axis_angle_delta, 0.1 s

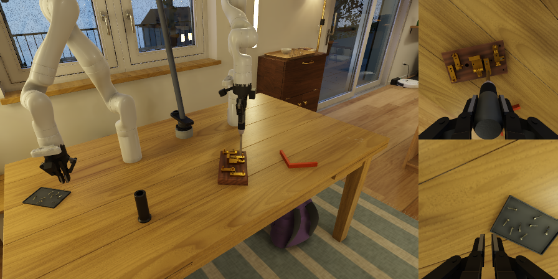R 183 -633 95, 1 1 -100, -37 -93 -1, 10. L 418 60 244, 1 0 -100, -63 78 0, 31. Camera 1186 -616 687, -73 49 -48, 57 82 -3

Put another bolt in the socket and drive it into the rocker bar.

right position: -0.6 -1.4 -0.4; rotation: 0.00 0.00 -1.00 14.0
left position: 0.0 0.0 0.1; gripper: 0.0
